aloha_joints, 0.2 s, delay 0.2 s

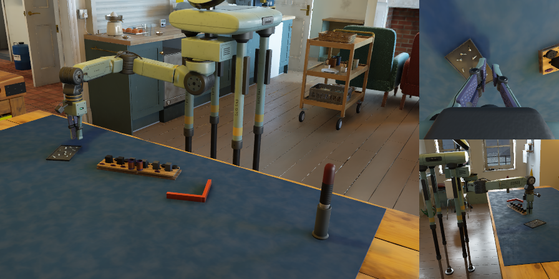R joints 82 98 -88 94 -81 91 16, 672 -299 86, 0 1 -100, 6 100 1, 12. Torso joints 612. Base. Camera 1723 986 707, -79 -49 -37, -53 85 2
[1.423, 1.710, -1.544, 1.645, -1.421, 1.587, 0.285, 0.10, 0.612, 0.000, 0.000, 0.000]

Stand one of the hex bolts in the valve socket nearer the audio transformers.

[1.392, 1.735, -1.583, 1.549, -1.406, 1.563, 0.829, 0.10, 0.612, 0.000, 0.000, 0.000]
